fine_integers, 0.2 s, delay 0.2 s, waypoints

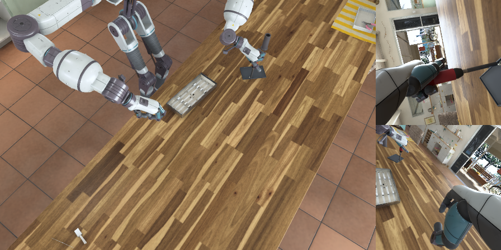R 558 -581 284, 0 0 -100, 86 51 0, 17, tips 25 32 133, 26 85 135, 9 55 93. L 774 181 175, 49 77 -41, -86 51 -6, 0, tips 85 -117 98, 31 -41 84, 7 -42 71. Base. Camera 1125 -1093 1469, -30 42 -86, 82 58 0
55838,-58104,28371,15587,27233,28,1729,2454,3201,13301,2578,8465,13484,874,5475,9260,77392,18057,17522,-10470,17515,5996,0,8495,-11724,9762,3129,-4111,8408,706,-4227,7074,0,0,0

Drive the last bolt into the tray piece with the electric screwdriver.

55837,-58056,28375,15586,27234,27,1727,2453,3181,13303,2577,8477,13491,875,5392,9291,76724,18354,17562,-10441,17536,6020,0,8292,-11731,9886,3169,-4226,7916,683,-4702,6983,-18,-20,-1
